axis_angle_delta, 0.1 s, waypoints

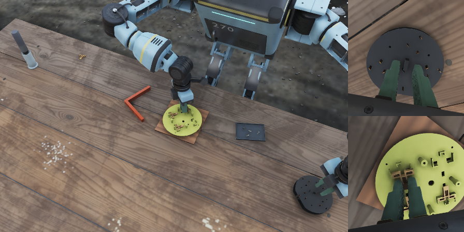R 446 -76 42, 8 9 -99, 68 73 12, 8. L 565 492 63, 4 -18 -98, 69 72 -10, 20. Base. Camera 1140 252 1068, -51 -27 -82, -44 90 -3

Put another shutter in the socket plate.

right position: 0.0 0.0 -0.3; rotation: 0.56 -0.56 -0.62 0.1; gripper: 0.0
left position: 0.0 0.0 0.1; rotation: 0.93 0.16 0.32 0.2
base: 0.0 0.0 0.0
